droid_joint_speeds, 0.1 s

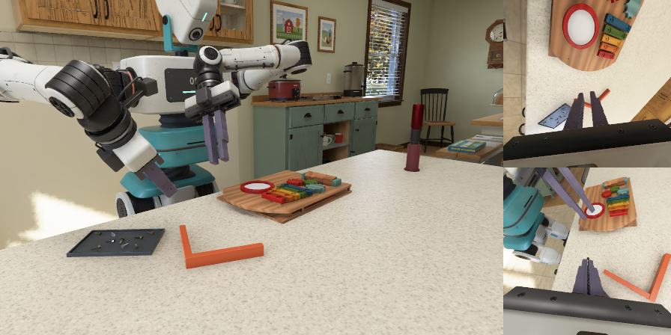R joints 98 55 -104 70 -42 94 -71, 459 -272 91, -30 59 -74, 94 4 -35, 2. L joints 105 1 -92 102 -109 76 -141, 446 -138 131, 49 -26 -83, 82 46 34, 16. Torso joints 223. Base. Camera 1026 -543 283, -73 63 -25, 66 75 -2

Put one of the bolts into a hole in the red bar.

[-0.39, -0.09, 0.40, -0.17, 0.32, -0.07, -1.27, 0.98, 0.00, -0.01, 0.00, 0.00, 0.00, 0.01, 0.01, 0.88, 0.000, 0.000, 0.000, 0.00]
